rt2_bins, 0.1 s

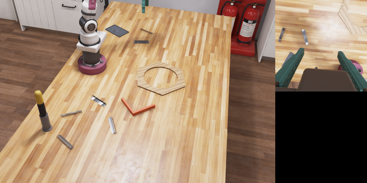R 259 243 308, 1 0 -100, 0 -100 0, 80. Camera 603 -1361 1107, -17 73 -66, 97 25 2

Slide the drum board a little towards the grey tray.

0 128 126 127 128 128 127 0
